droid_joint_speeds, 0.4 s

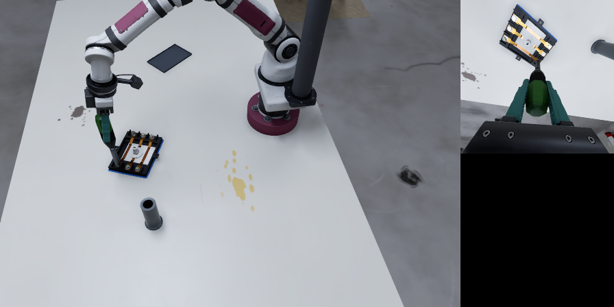R joints -15 38 81 -15 58 -10, 499 138 919, 19 7 -98, -17 99 4, 34. Camera 275 837 1661, -10 -61 -78, -99 15 1

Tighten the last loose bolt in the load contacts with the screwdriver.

[-0.06, 0.04, -0.05, -0.11, 0.04, 0.09, 1.00]
